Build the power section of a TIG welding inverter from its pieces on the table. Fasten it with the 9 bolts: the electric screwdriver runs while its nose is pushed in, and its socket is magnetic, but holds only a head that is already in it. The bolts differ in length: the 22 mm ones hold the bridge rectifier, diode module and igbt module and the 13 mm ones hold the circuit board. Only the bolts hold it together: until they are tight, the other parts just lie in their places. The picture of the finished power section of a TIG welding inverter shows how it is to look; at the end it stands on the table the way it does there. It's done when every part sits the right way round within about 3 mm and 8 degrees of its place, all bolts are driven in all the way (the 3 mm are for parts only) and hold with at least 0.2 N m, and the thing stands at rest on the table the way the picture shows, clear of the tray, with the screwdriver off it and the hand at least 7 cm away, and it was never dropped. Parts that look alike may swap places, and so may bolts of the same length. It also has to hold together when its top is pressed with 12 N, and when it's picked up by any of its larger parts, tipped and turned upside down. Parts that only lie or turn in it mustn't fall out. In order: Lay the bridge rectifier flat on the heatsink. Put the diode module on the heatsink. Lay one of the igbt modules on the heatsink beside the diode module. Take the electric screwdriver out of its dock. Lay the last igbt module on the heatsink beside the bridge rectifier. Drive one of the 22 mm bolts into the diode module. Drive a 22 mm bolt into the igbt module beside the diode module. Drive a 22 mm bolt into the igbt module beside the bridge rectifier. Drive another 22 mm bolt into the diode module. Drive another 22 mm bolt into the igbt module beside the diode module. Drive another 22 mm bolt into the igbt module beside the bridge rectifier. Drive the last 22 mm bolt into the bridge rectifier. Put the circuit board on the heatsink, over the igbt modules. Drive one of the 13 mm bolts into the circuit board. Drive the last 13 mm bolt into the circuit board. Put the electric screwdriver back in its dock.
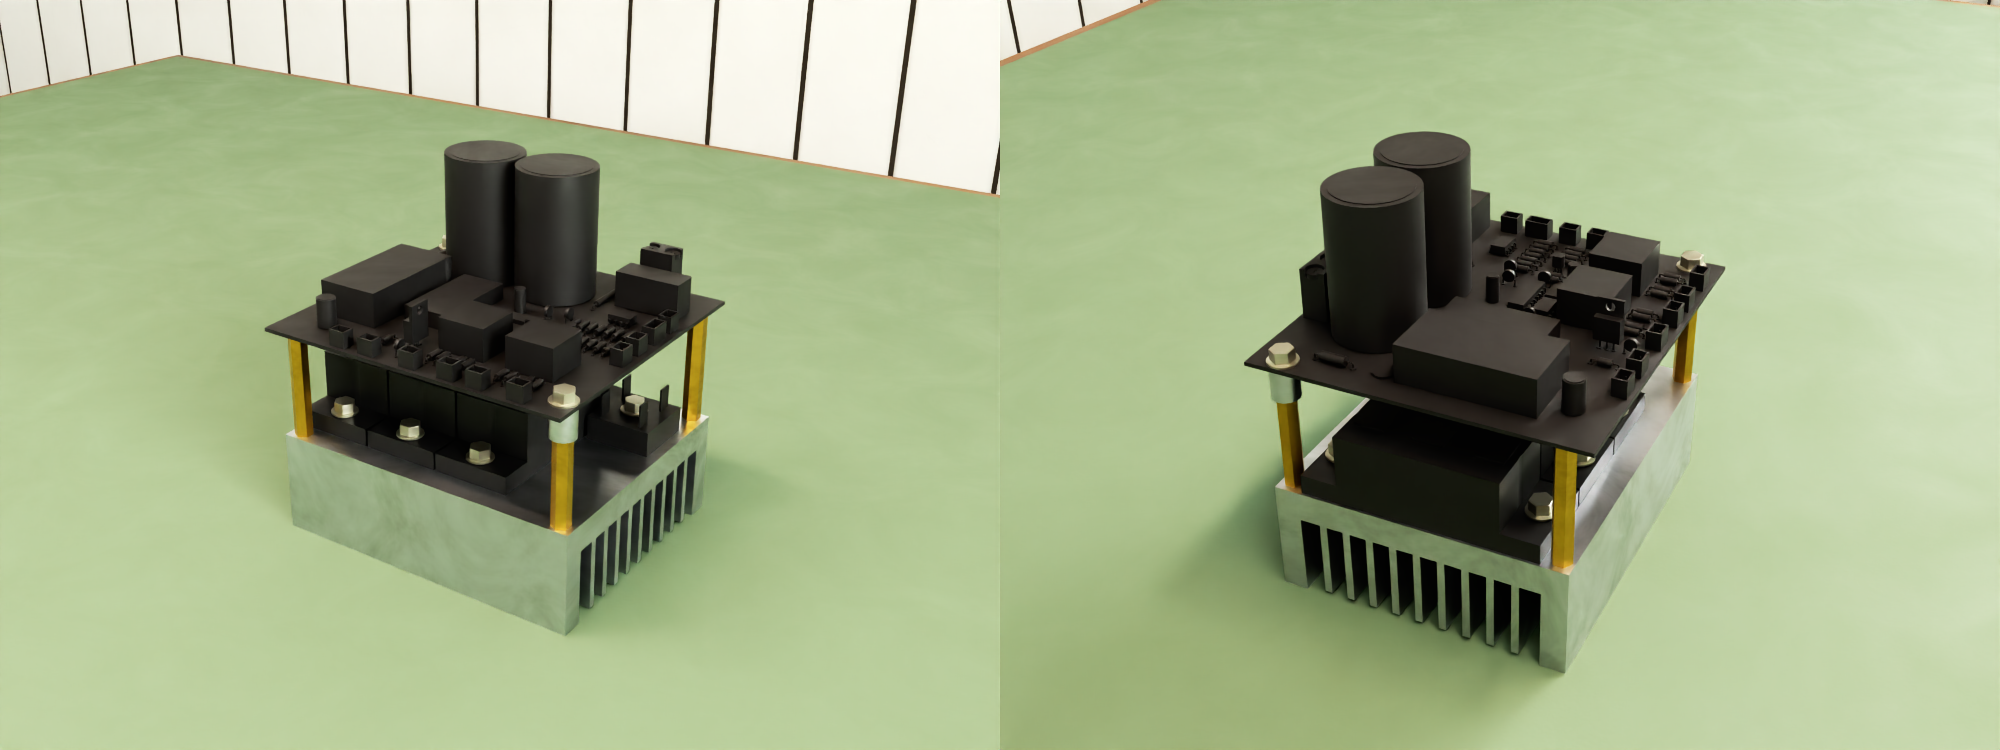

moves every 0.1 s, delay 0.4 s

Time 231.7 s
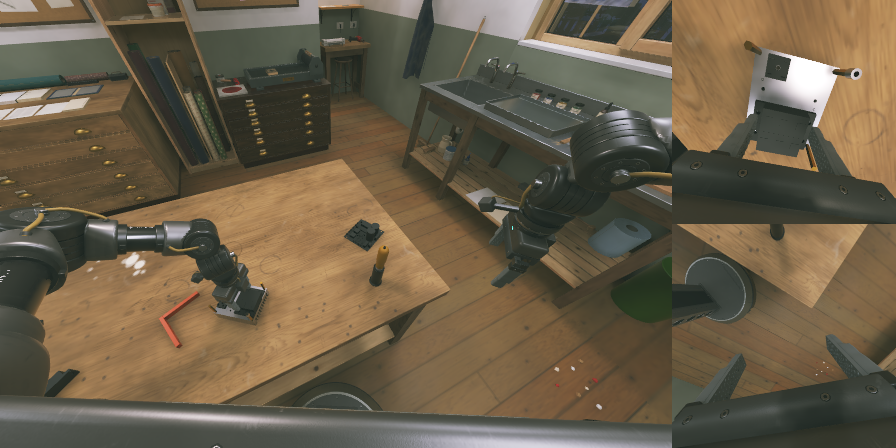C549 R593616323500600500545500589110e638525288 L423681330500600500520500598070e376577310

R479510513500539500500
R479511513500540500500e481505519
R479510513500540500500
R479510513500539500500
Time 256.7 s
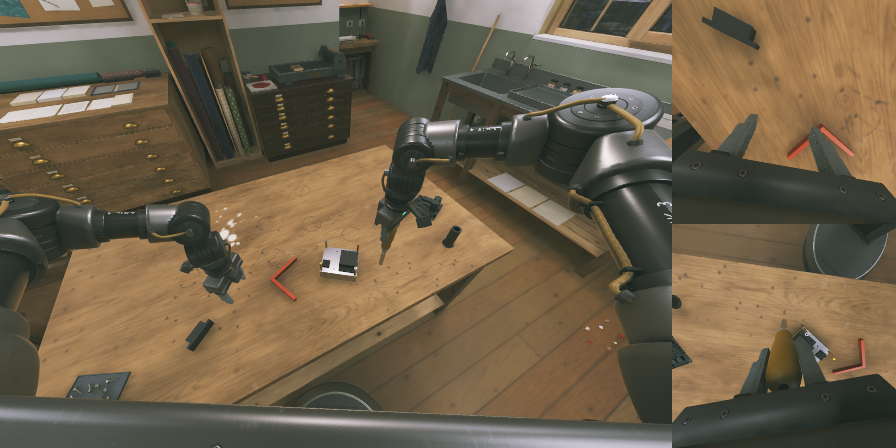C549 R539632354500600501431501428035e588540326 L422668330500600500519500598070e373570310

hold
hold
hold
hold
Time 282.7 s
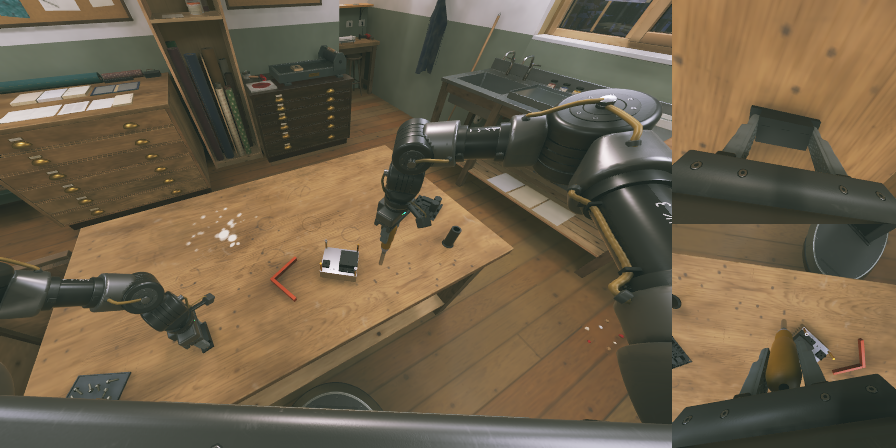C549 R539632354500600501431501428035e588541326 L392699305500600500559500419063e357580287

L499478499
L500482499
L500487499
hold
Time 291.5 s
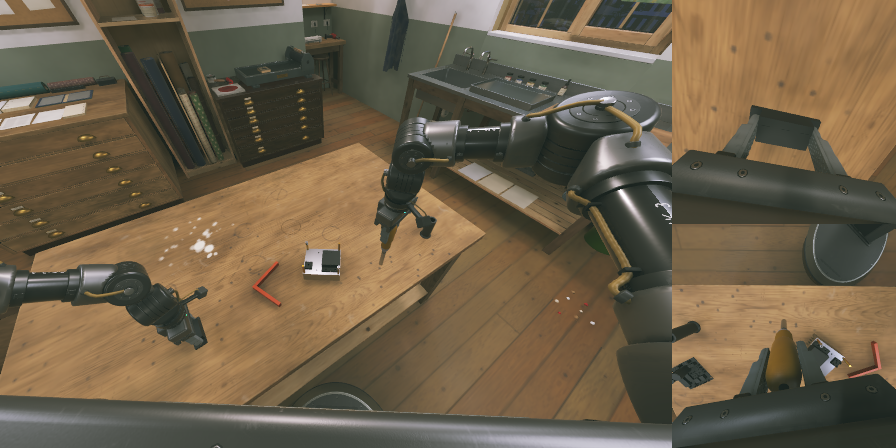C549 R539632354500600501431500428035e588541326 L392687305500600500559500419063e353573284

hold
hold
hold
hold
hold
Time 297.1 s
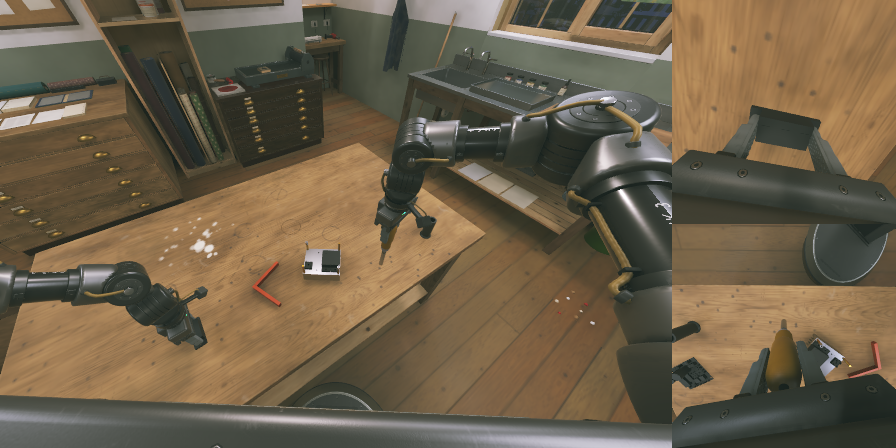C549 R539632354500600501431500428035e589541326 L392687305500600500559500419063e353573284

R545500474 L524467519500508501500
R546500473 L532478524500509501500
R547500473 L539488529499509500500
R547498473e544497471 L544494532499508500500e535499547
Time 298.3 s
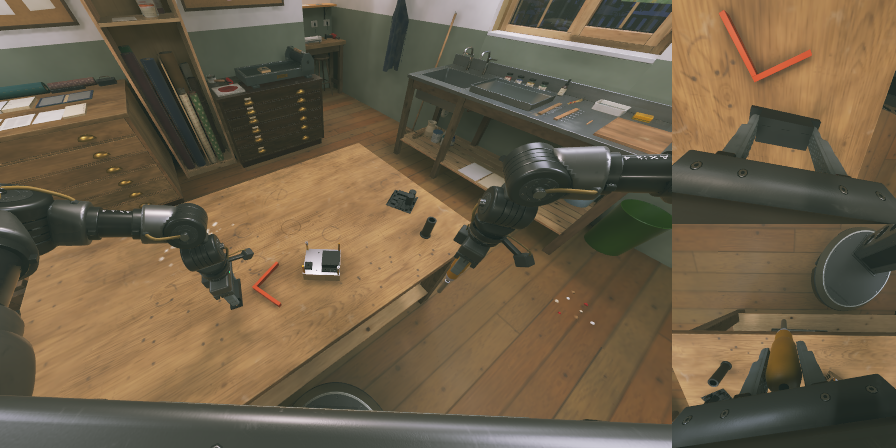C549 R584632328500600501431501428035e632538300 L424667329500600500534500406063e375566312

R511499492 L545498534501508500500
L545499534500509499500
L545501533500509499500
L545501532501508500500
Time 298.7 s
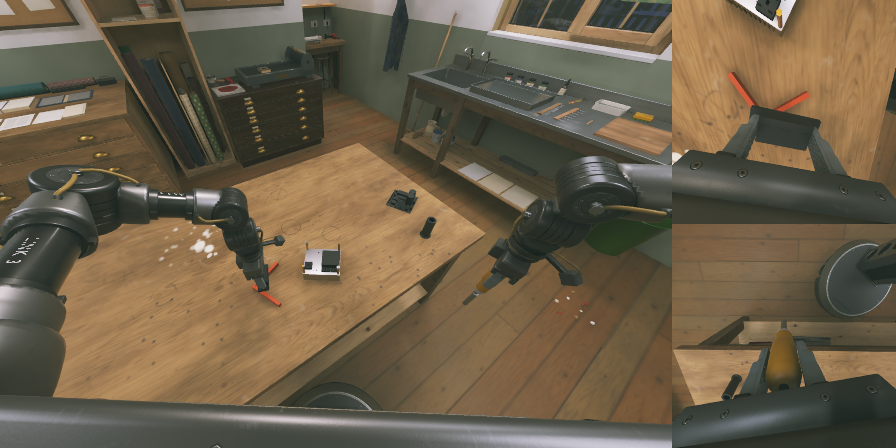C549 R599632319500600501431501428035e644540285 L443667343500600500522500403063e394567324

L543505530501508500500
L538513528501508500500
L531521524501507500500
L523526518501506500500
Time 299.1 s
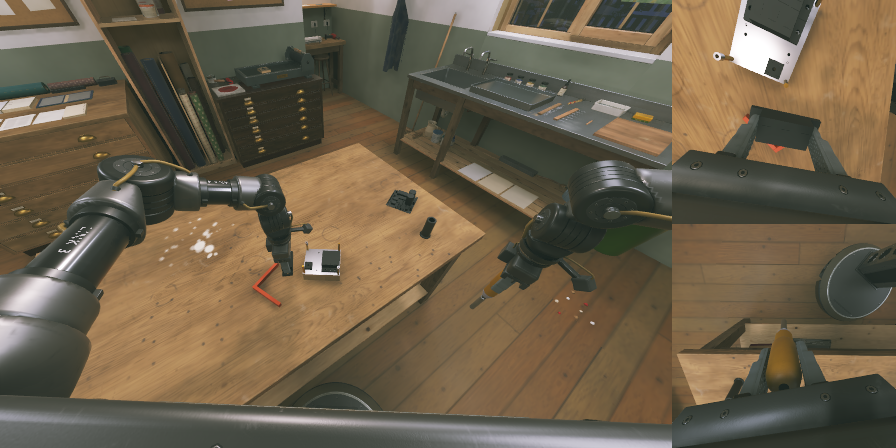C549 R602632317500600501431501428035e646541282 L461667356500600499511499401063e415567331

R499498500 L514524511501504500500
L506518506501502500500
L501510502
hold
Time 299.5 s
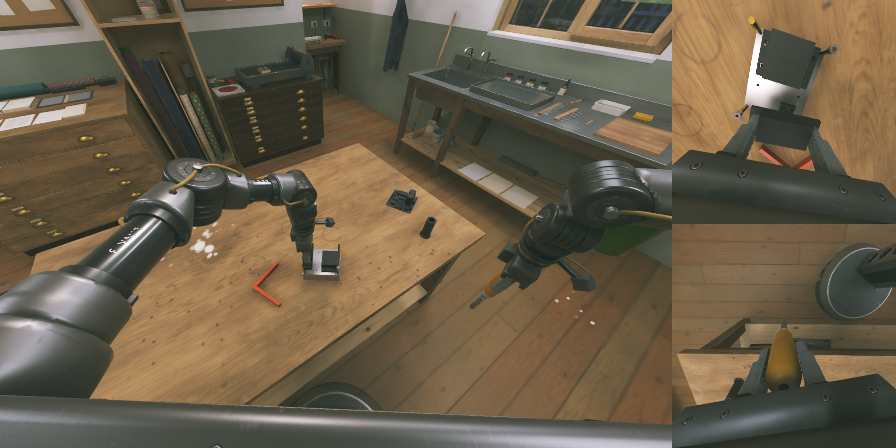C549 R602632317500600501431501428035e646541282 L477671367500600500500500400063e436571333

hold
hold
hold
hold
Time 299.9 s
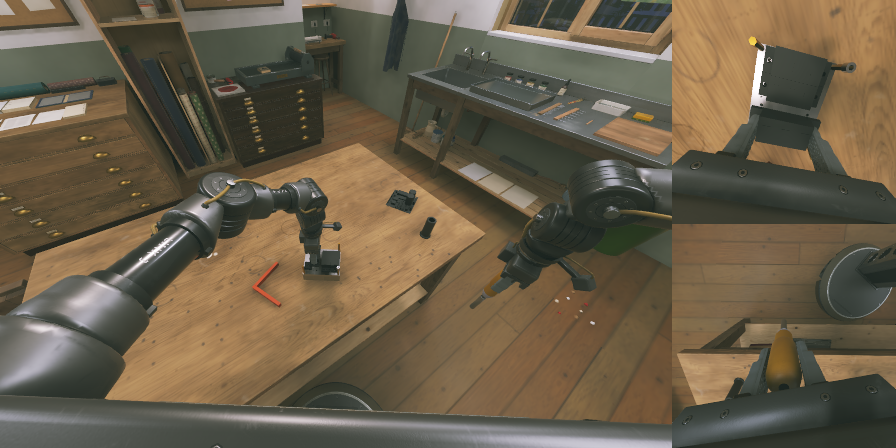C549 R602632317500600501431501428035e646541282 L481679371500600500496500400063e446577331

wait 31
L500501500
L501503499
L502508499
L502511499500501500500
L502513500
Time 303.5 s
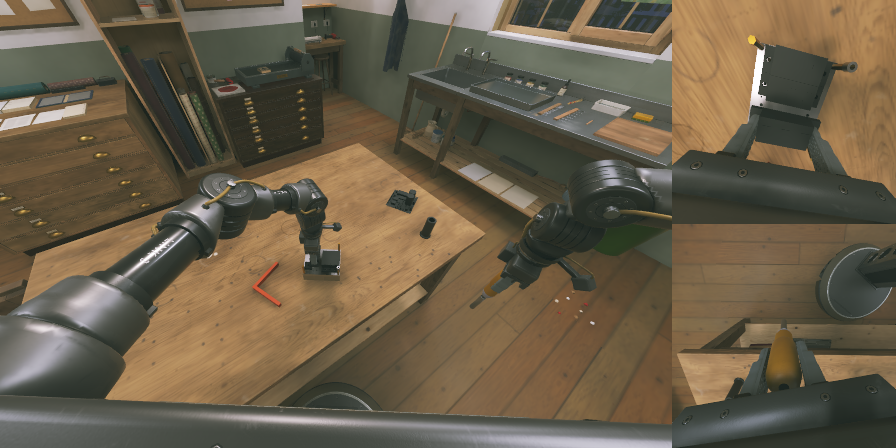C549 R602632317500600501431501428035e646541282 L481679370500600501496501400063e446577331

L503512500
L502510500
L500507500
L500506500
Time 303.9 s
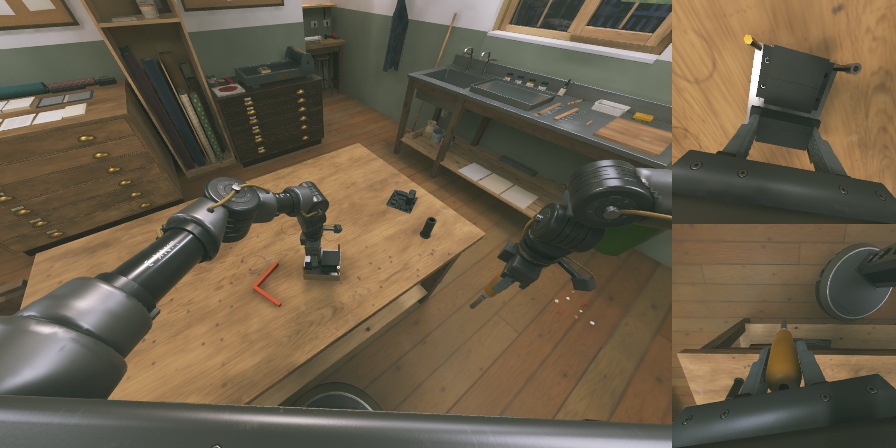C549 R602632317500600501431501428035e646541282 L481682370500600500496500400063e448580330

L500507500
L500508500
L500508500
L500508500
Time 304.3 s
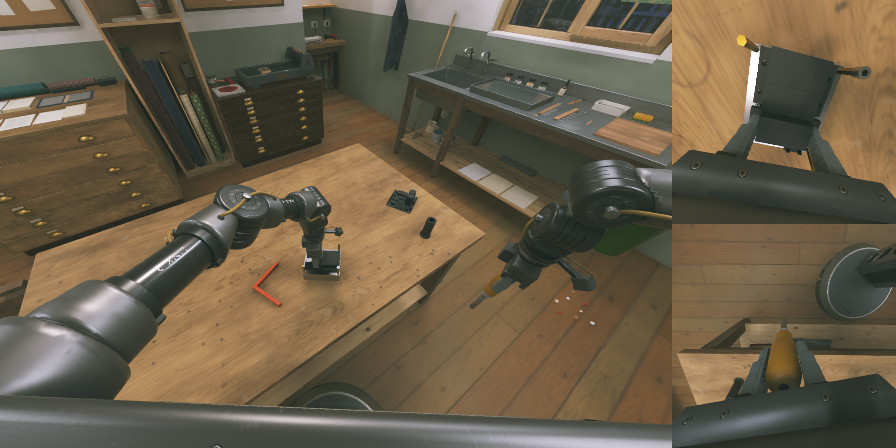C549 R602632317500600501431501428035e646541282 L482685371500600500496500400063e452583329

L500508500
hold
hold
hold
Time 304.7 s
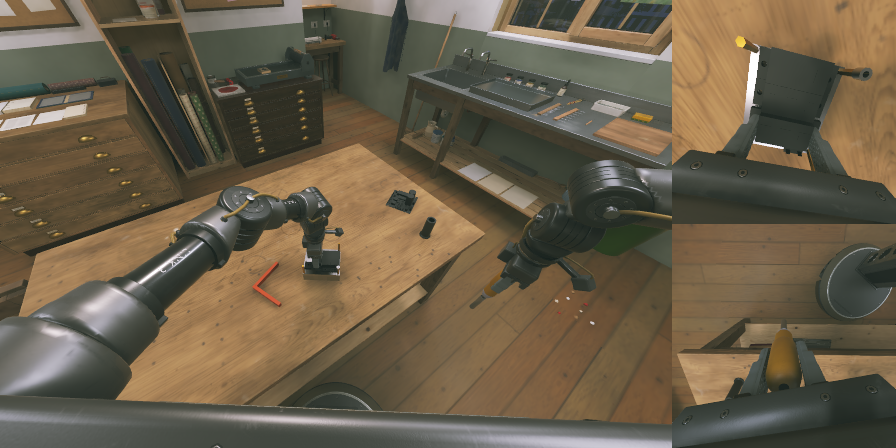C549 R602632317500600501431501428035e646541282 L482686371499600500496500400064e453583329

hold
hold
hold
hold
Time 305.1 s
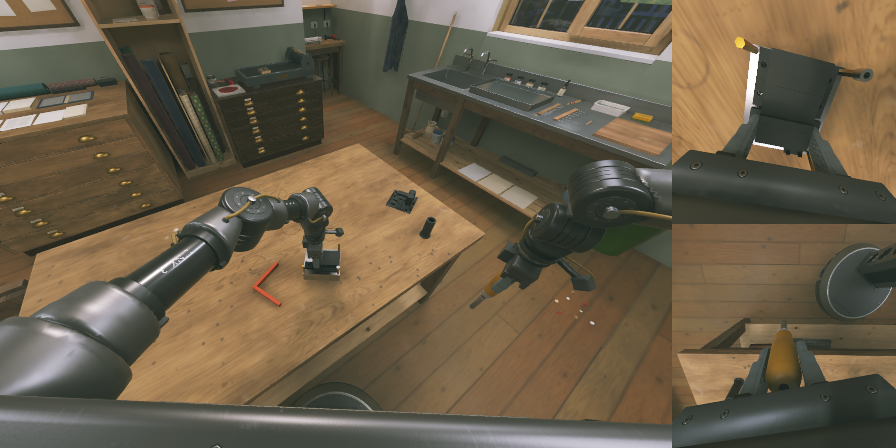C549 R602632317500600501431501428035e646541282 L482686371499600500496500400064e453584328

hold
hold
hold
hold
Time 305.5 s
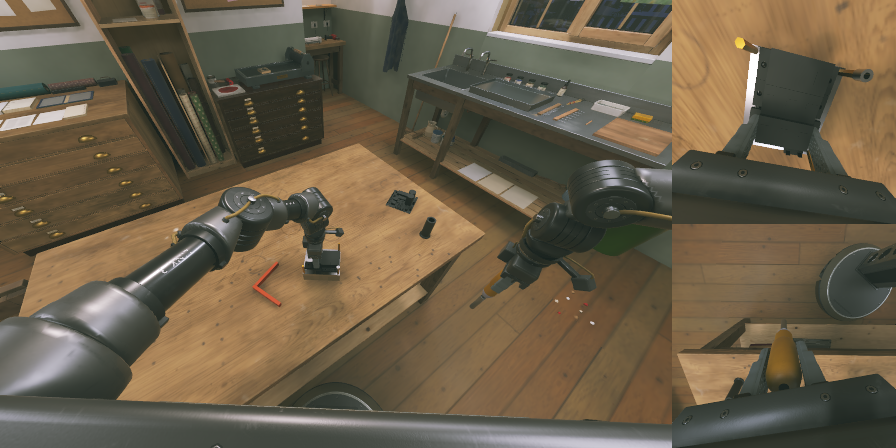C549 R602632317500600501431501428035e646541282 L482686371499600500496500400063e453584328

hold
hold
hold
hold
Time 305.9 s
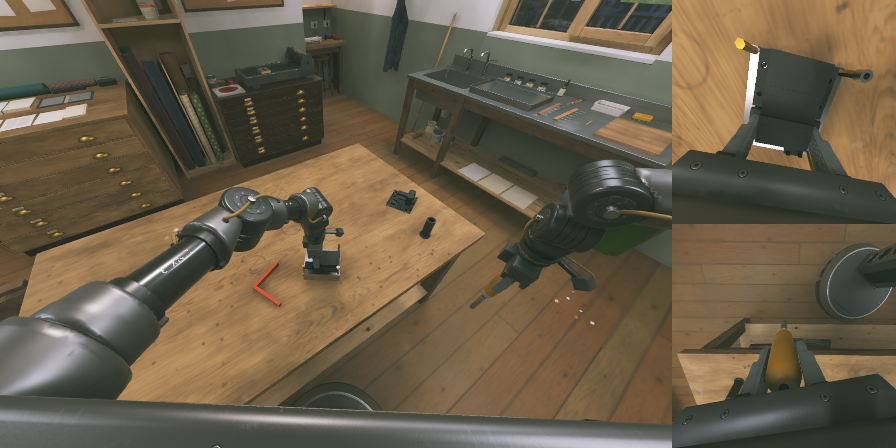C549 R602632317500600501431501428035e646541282 L482686371499600500496500400063e453584328

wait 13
L499506500
L499504500
L499503500
L499501500
L500499500
L500498500
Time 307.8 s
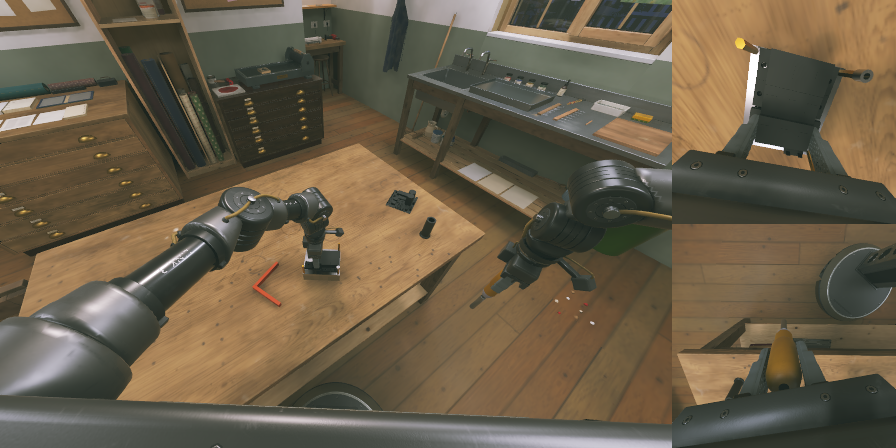C549 R602632317500600501431501428035e646541282 L482686371499600500496500400063e453584328

L501498500
hold
L501500499
L500502499
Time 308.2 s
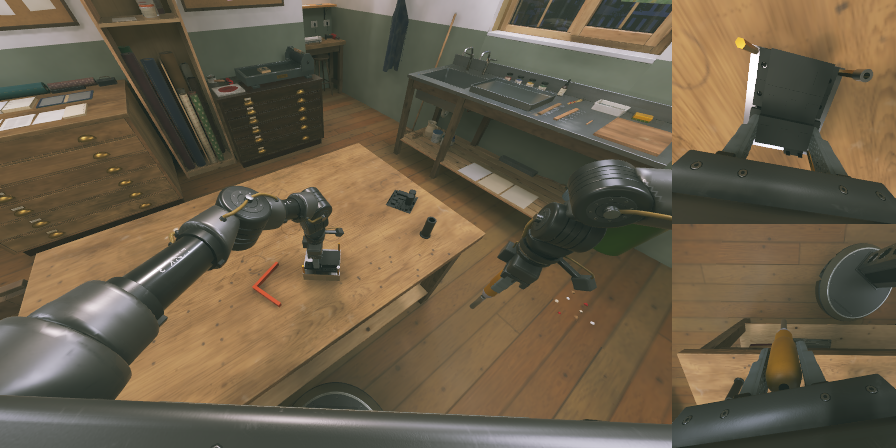C549 R602632317500600501431501428035e646541282 L483686371500600500496500400063e452583328

L500504500
L500504501
L501504500
hold
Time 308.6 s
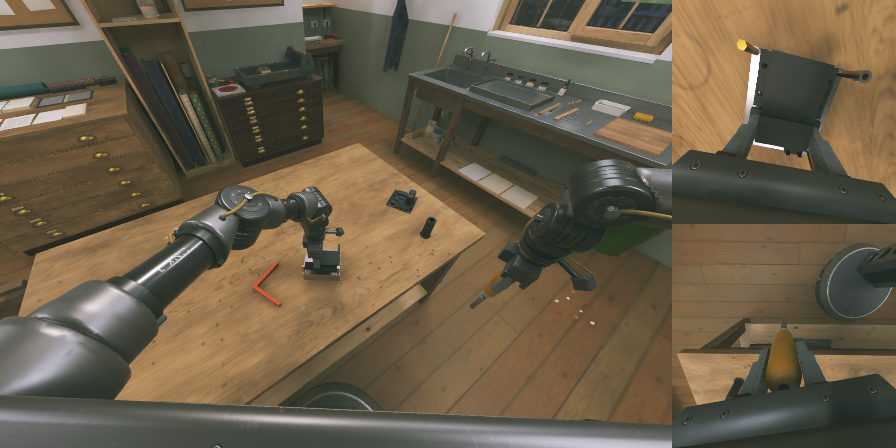C549 R602632317500600501431501428035e646541282 L483686371500600501496501400063e452583328

hold
L500500500
hold
hold
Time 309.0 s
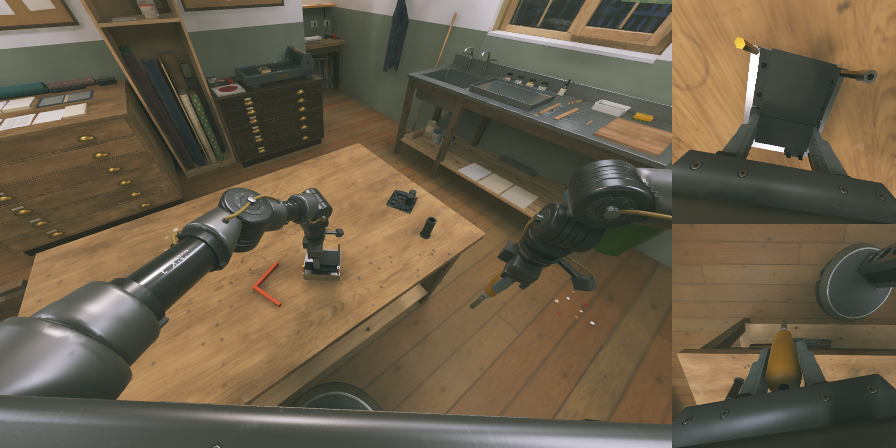C549 R602632317500600501431501428035e646541282 L483687371500600500495500400063e453584328

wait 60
L500499500
L500498500
hold
hold
L501500500
L501501500
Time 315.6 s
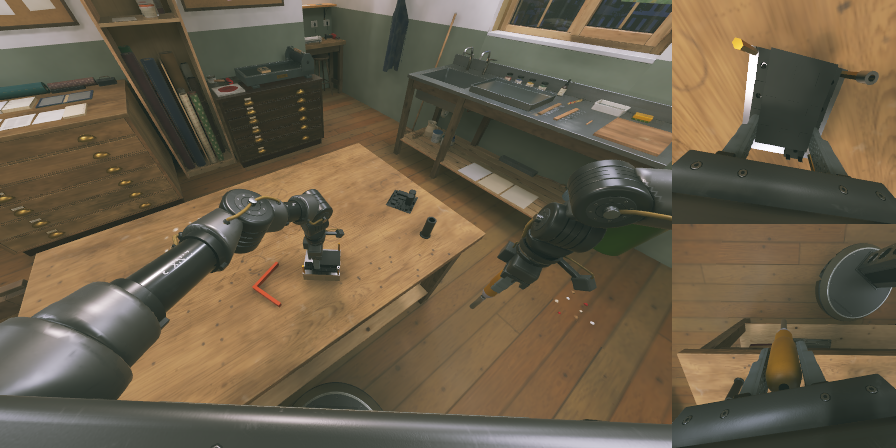C549 R602632317500600501431501428035e646541282 L483688371500600500495500400063e454585327

L501501499
hold
hold
hold
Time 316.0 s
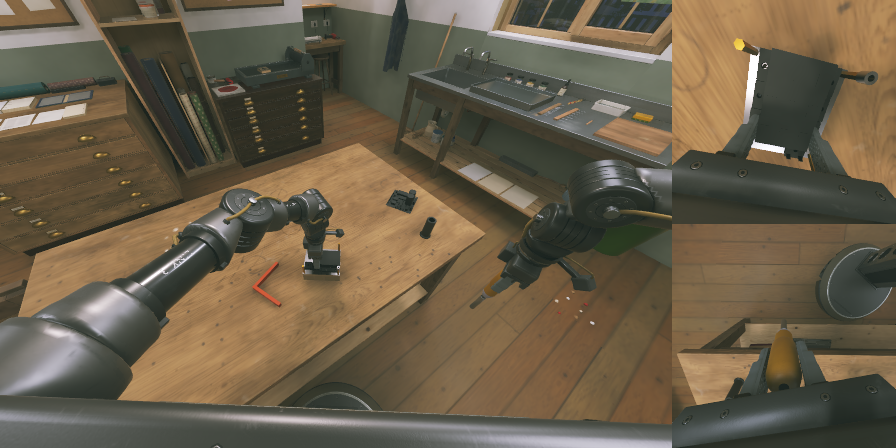C549 R602632317500600501431501428035e646541282 L483688371500600500495500400063e454584327

hold
hold
hold
hold
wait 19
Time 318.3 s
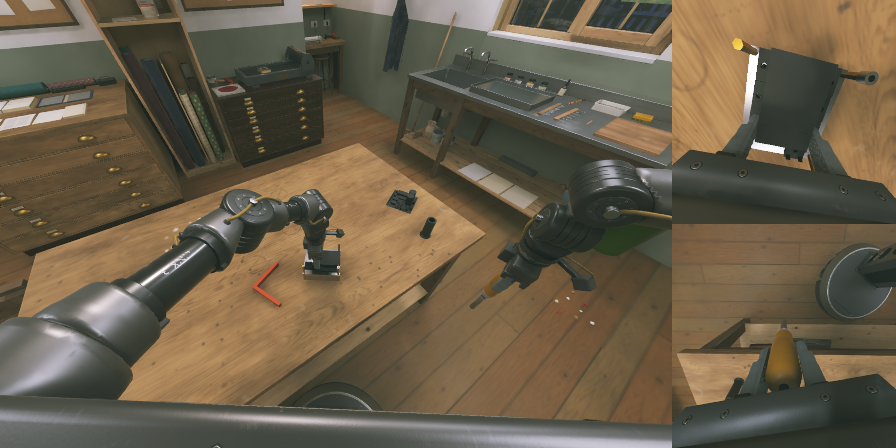C549 R602632317500600501431501428035e646541282 L483688371500600500496500400063e454585327

L500500500500501500500
hold
hold
hold
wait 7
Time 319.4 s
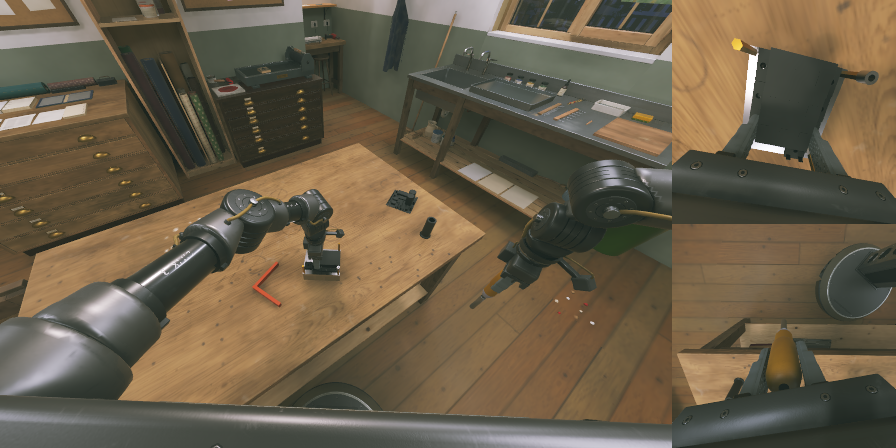C549 R602632317500600501431501428035e646541282 L483688371500600500495500400063e454585327

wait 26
L500499500
hold
hold
L500500500
hold
L500501499
hold
hold
L500500500
hold
